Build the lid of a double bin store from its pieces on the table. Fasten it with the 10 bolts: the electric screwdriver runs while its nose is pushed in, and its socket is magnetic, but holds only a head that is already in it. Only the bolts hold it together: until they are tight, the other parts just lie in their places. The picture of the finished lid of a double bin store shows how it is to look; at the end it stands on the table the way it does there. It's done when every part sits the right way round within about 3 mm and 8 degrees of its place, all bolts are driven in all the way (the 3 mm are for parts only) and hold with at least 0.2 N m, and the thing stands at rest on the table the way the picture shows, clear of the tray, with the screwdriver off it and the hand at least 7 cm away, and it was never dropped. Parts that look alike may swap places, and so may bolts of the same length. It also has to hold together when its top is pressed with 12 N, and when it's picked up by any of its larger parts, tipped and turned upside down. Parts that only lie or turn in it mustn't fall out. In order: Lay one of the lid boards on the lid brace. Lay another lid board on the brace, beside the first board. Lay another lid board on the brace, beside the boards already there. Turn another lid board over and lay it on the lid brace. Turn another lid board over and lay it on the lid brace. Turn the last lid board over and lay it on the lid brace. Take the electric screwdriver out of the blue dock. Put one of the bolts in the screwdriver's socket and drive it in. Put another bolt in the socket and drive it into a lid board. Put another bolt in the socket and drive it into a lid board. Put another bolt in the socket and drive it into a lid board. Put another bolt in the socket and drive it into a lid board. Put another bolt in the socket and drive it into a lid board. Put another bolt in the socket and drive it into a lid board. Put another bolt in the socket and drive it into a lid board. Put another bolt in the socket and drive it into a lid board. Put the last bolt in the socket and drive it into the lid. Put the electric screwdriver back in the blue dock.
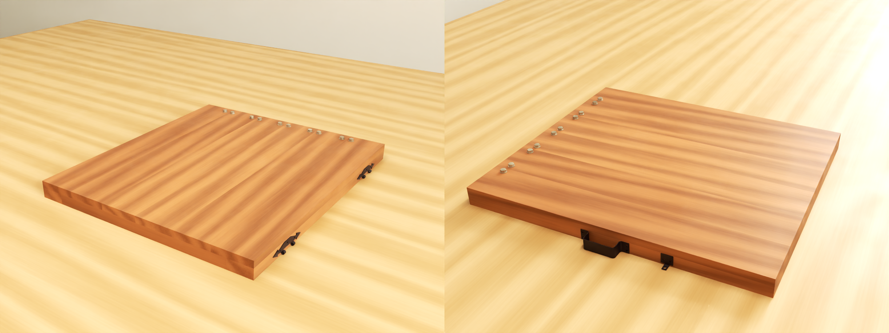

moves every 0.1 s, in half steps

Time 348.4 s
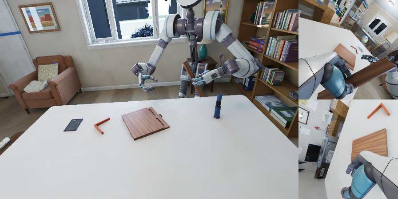C529 R498630543586504449456557431047t522524653i530591655m506592655e489651696 L574624538440538571565471570024t521463652i530421654m506415654e710630588

R527500490494504491500 L401506507526480507500
R519498492 L402508500526480507500e428552497
R511500494 L403508496524478505500
L402510492524478505500
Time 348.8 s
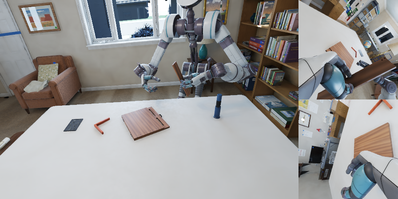C529 R502629541585499447457557430047t522524653i530591655m506592655e493654695 L553624539429521567556459572024t521463652i530421654m506415654e695640586

L401512488526480505500
R498500502 L401514486526480505500
L404514483522480506500
L411516484519482504500
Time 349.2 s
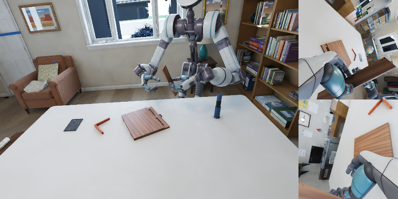C529 R502629541585499447457557430047t522524653i530591655m506592655e493654695 L531626536420506559548448571024t521463652i530421654m506415654e677648586

L425516485515486503500
L442514486511490502500
L461512490
L476508495502496500500
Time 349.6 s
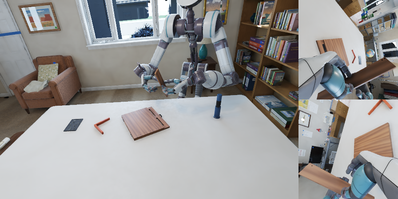C529 R502629541585499447457557430047t522524653i530591655m506592655e493654695 L518629533416499554545443569024t521463652i530421654m506415654e664652586

L489504496
hold
hold
hold
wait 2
